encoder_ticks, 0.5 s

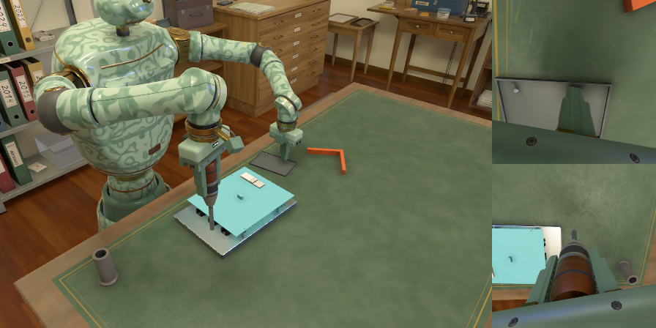R joints 121 36 -98 65 -121 124 -14, 616 -291 288, 1 0 -100, 0 -100 0, 38. L joints 90 45 -96 91 -126 90 100, 538 254 22, -1 0 -100, 98 -19 0, 0. Torso joints 241. Base. Camera 1011 -790 775, -43 70 -57, 86 52 -1
3424,2457,938,2783,672,3453,1886,38,3074,2560,953,3087,619,3075,3185,0,241,0,0,2048

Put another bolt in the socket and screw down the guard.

3425,2457,937,2783,672,3455,1885,28,3071,2538,954,3097,609,3080,3214,0,241,0,0,2048
